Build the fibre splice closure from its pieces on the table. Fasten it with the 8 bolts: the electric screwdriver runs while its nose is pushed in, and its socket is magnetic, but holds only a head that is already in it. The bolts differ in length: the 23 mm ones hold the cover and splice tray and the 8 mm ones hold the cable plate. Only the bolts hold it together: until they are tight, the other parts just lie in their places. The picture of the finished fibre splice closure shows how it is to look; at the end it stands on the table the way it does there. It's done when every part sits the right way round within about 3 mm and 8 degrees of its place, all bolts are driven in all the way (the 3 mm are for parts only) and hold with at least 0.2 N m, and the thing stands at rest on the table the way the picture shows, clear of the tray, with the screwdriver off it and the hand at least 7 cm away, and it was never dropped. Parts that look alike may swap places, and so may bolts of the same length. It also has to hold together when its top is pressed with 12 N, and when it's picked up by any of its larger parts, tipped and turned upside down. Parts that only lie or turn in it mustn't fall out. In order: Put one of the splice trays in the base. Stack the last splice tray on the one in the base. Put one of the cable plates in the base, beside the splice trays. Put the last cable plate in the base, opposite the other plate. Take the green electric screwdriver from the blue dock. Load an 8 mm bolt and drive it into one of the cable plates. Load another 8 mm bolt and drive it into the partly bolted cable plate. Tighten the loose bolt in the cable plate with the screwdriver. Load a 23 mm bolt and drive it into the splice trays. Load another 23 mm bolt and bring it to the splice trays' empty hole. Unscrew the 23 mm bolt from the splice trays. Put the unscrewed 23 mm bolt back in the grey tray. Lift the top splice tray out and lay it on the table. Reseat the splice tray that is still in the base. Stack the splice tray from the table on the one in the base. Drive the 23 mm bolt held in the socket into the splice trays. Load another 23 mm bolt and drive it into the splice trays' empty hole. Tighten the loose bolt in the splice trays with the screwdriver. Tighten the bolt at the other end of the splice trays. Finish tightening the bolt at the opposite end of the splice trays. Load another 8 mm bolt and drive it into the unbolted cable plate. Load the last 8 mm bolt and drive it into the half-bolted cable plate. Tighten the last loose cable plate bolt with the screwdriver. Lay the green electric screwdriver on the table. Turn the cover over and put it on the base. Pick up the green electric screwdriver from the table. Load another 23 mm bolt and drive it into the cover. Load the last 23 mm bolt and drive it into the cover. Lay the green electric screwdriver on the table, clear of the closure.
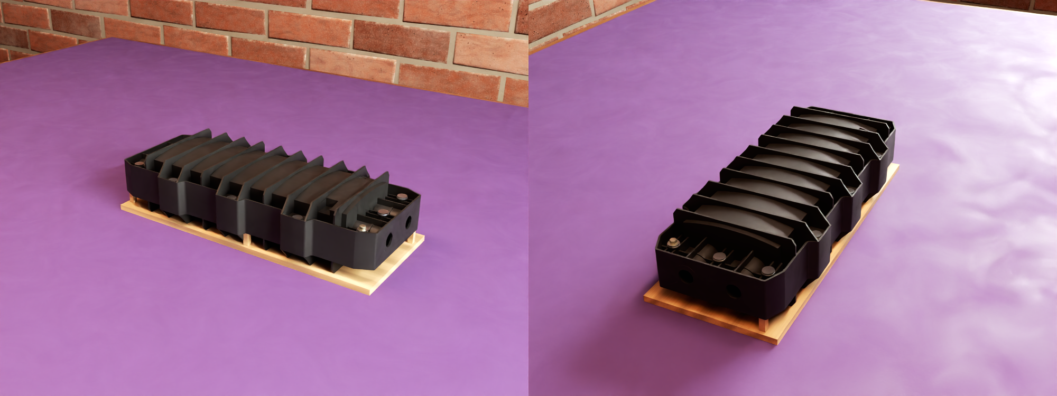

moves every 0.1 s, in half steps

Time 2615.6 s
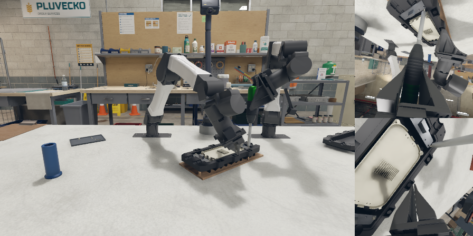C513 R555561404555583493583446513003 L568527423418555516482502402035

hold
hold
hold
hold
hold
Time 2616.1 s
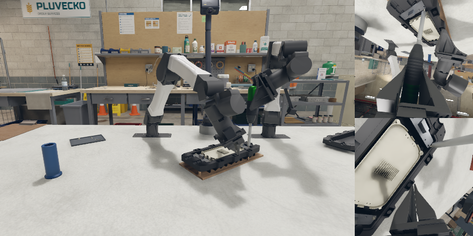C513 R555561404555583493583446513003 L568527423418555516482501402035

hold
hold
hold
hold
hold
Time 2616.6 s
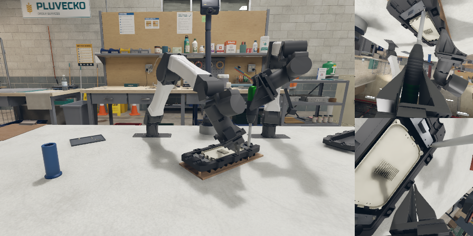C513 R555561404555583493583446513003 L568527423418555516482501402035

hold
hold
hold
hold
hold
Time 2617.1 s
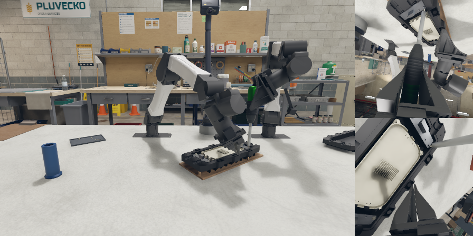C513 R555561404555583493583446513003 L568527423418555516482501402035

hold
L486480496496502512500
L486490494500502510500
L486494492504500510500
L486496492
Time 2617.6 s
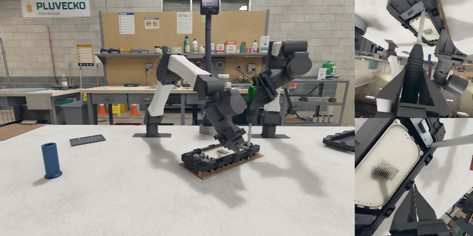C513 R555561404555583493583446513003 L568527423418555516482502402035

L486500490504500508500
L488500488
L488500490500500506500
L490502490500500504500
L492502490500500504500
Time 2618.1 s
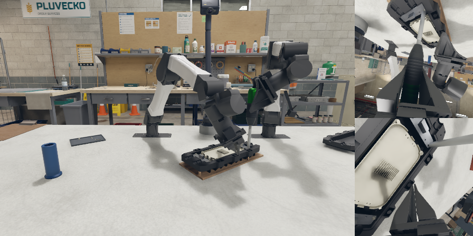C513 R555561404555583493583446513003 L568529423419556517482505402035

L492504490502500504500
hold
hold
L492498492
hold
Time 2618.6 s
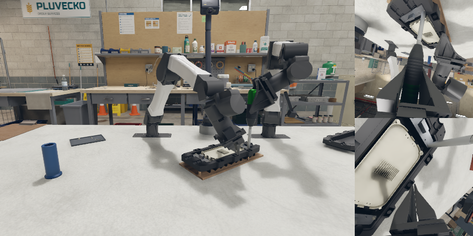C513 R555561404555583493583446513003 L568530422419556518482505402035

hold
hold
hold
hold
hold
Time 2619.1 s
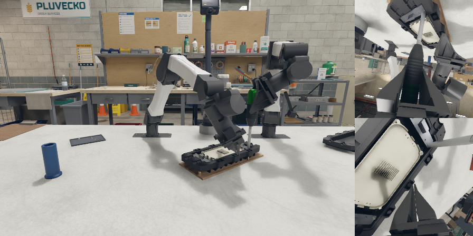C513 R555561404555583493583446513003 L568530422419556518482505402035

hold
hold
hold
hold
hold
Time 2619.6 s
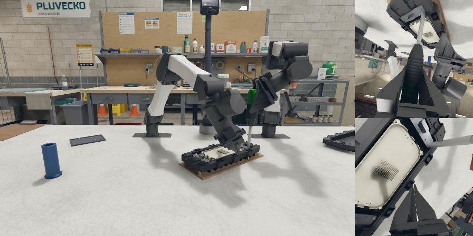C513 R555561404555583493583446513003 L568530422419556518482505402035

hold
hold
hold
hold
hold
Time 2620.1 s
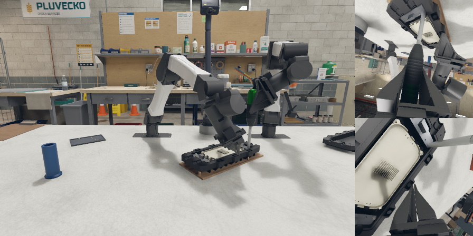C513 R555561404555583493583446513003 L568530422419556518482505402035

hold
hold
hold
hold
hold
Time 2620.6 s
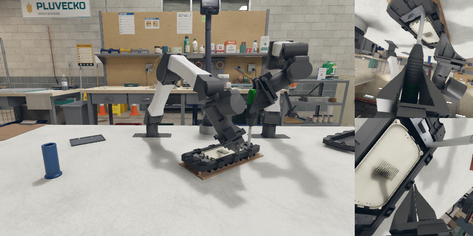C513 R555561404556583493583446513003 L568530422419556518482505402035

hold
hold
hold
hold
hold
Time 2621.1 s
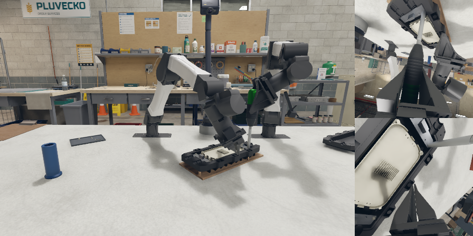C513 R555561404556583493583446513003 L568530422419556518482505402035

hold
hold
hold
hold
hold
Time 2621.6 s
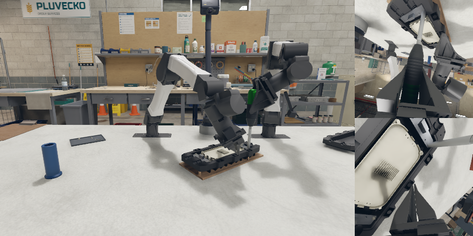C513 R555561404556583493583446513003 L568530422419556518482505402035

hold
hold
hold
hold
hold
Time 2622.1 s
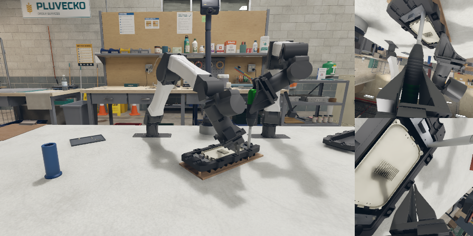C513 R555561404556583493583446513003 L568530422419556518482505402035

hold
hold
hold
hold
hold
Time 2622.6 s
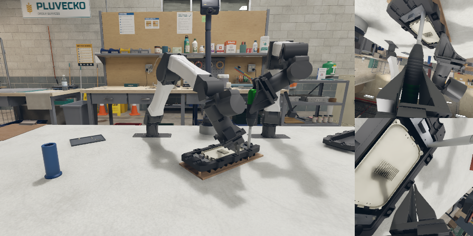C513 R555561404556583493583446513003 L568530422419556518482505402035

hold
hold
hold
hold
hold
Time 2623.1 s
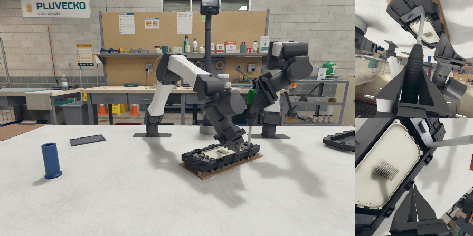C513 R555561404556583493583446513003 L568530422419556518482505402035

hold
hold
hold
hold
hold
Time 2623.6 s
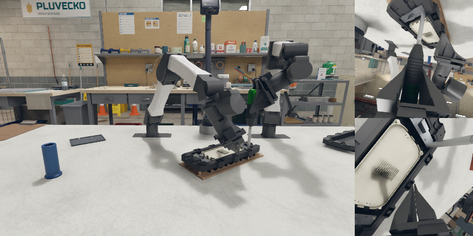C513 R555561404556583493583446513003 L568530422419556518482505402035

hold
hold
hold
hold
hold
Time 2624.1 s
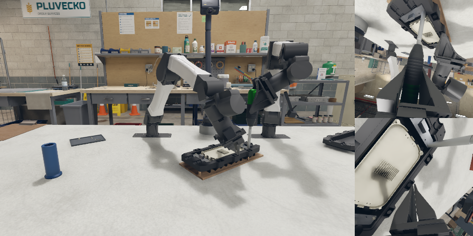C513 R555561404556583493583446513003 L568530422419556518482506402035

hold
hold
hold
hold
hold
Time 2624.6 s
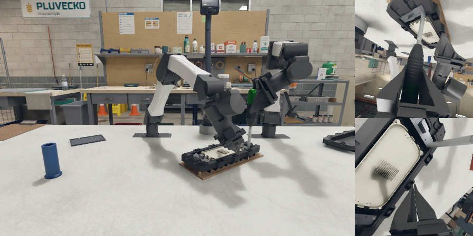C513 R555561404556583493583446513003 L568530422419556518482506402035

hold
hold
hold
hold
hold
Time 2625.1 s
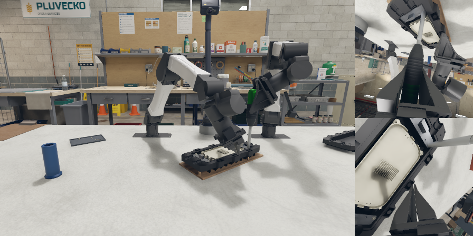C513 R555561404556583493583446513003 L568530422419556518482506402035

hold
hold
hold
hold
hold
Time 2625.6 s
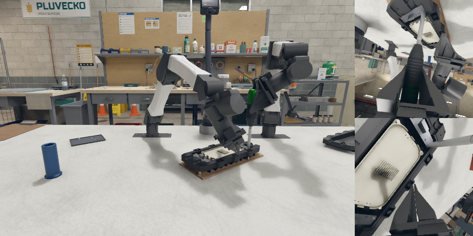C513 R555561404556583493583446513003 L568530422419556518482506402035

hold
hold
hold
hold
hold
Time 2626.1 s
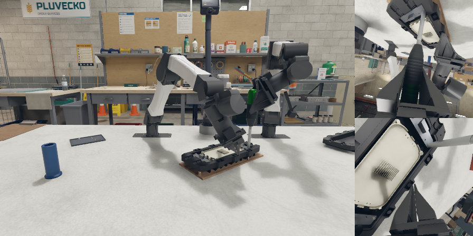C513 R555561404556583493583445513003 L568530422419556518482506402035

hold
hold
hold
hold
hold
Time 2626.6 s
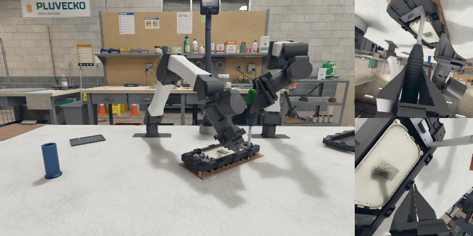C513 R555561404556583493583445513003 L568530422419556518482506402035

hold
hold
hold
hold
hold
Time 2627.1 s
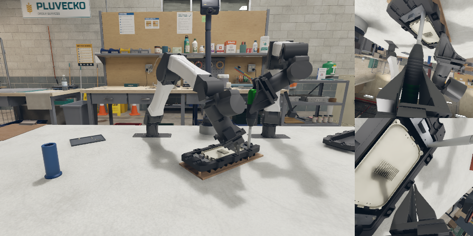C513 R555561404556583493583445513003 L568530422419556518482506402035

hold
hold
hold
hold
hold
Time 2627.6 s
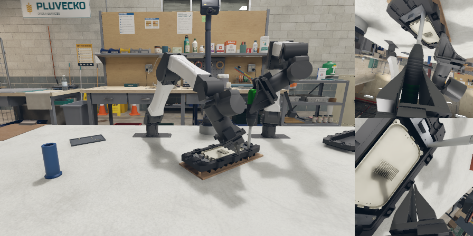C513 R555561404556583493583445513003 L568530422419556518482506402035

hold
hold
hold
hold
hold
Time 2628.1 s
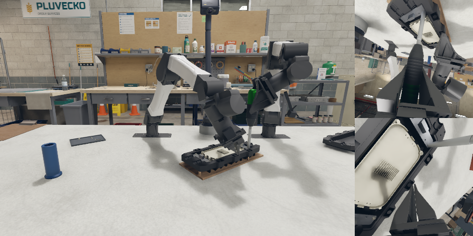C513 R555561404556583493583445513003 L568530422419556518482506402035

hold
hold
hold
hold
hold
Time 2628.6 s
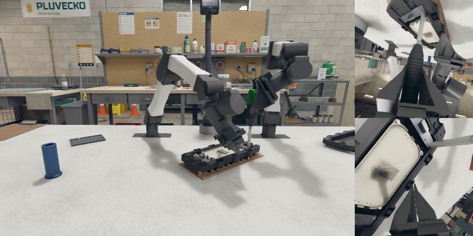C513 R555561404556583493583445513003 L568530422419556518482506402035

hold
hold
L494500492
L496508494502500502500
L498516494504500498500
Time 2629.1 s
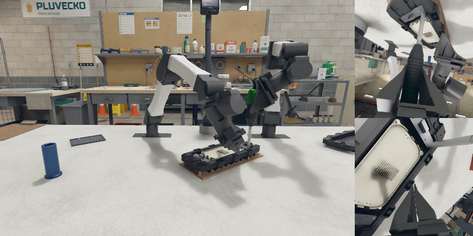C513 R555561404556583493583445513003 L568530422419556518483506402035

L502524496506500494500
L506534494506500492500
L508540494508500488500
L512546494508500486500
L512546494
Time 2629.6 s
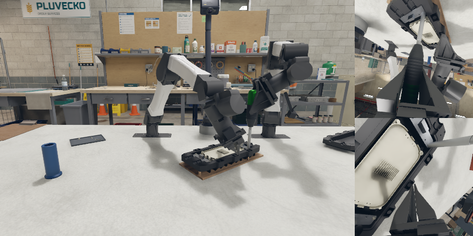C513 R555561404556583493583445513003 L567530422419556518482506402035

hold
L514544496
hold
hold
hold
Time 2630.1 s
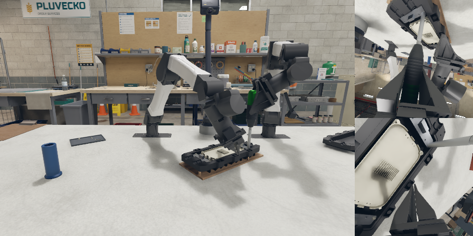C513 R555561404556583493583445513003 L568531422419556518483507402035

L512544496
L512538496
L508520498502500492500
L504504498498500498500
L504502500
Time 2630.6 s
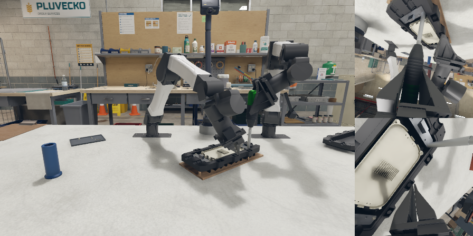C513 R555561404556583493583445513003 L568531422419556518482507402035

hold
L504502500
hold
hold
hold
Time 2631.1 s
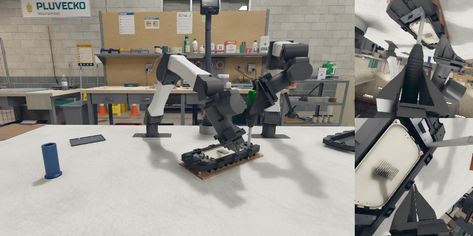C513 R555561404556583493583445513003 L568530422419556518483506402035

hold
hold
hold
hold
hold
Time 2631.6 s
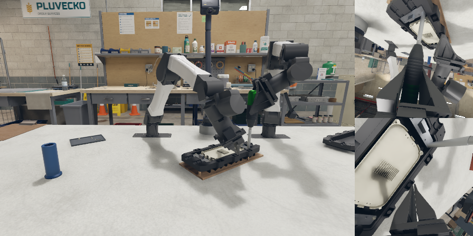C513 R555561404556583493583445513003 L568530422419556518483506402035

hold
hold
hold
hold
hold
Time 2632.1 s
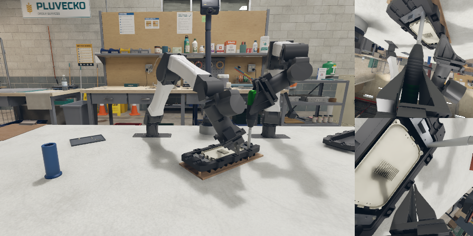C513 R555561404556583493583445513003 L568530422419556518483506402035

hold
hold
hold
hold
hold
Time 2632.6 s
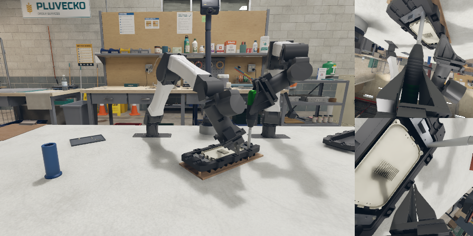C513 R555561404556583493583445513003 L568530422419556518483506402035

hold
hold
hold
hold
hold
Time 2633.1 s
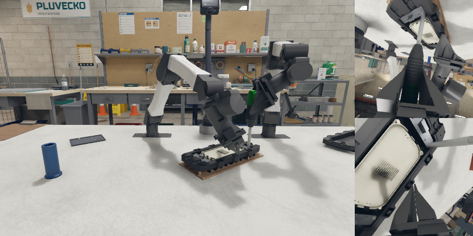C513 R555561404556583493583445513003 L568530422419556518483506402035

hold
hold
hold
hold
hold
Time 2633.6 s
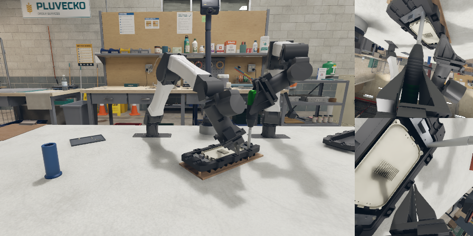C513 R555561404556583493583445513003 L568530422419556518483506402035

hold
hold
L502504498
L502500498496500500500
L498484500494500504500
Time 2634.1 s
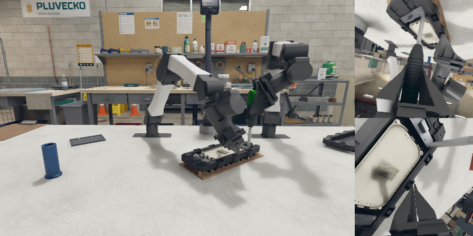C513 R555561404556583493583445513003 L568530422419556518483506402035

L494466502490500508500
L490450504488500514500
L486438506486502518500
L484428508482502522500
L482420510480502524500
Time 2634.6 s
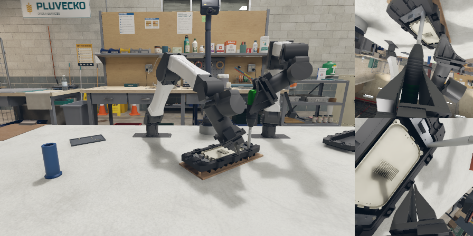C513 R555561404556583493583445513003 L568530422419556518483506402035

L482416510478502526500
L482416510476502524500
L486428508480502520500
L488442506482502516500
L492446506482502514500
